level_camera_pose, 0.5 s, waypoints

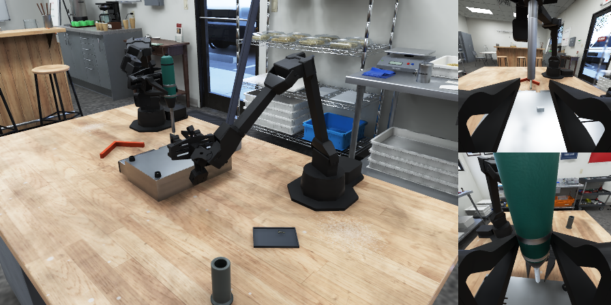R -181 267 1031, 73 30 -62, -65 0 -76, 37. L -167 405 1021, -59 -3 81, 81 2 59, 38. Camera 587, -1 41 91, 100 2 0
R455567508573530438435500424037 L458601505441497581581502559038

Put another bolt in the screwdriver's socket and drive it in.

R444567510573532439436499423027 L461601499439497579579502561066
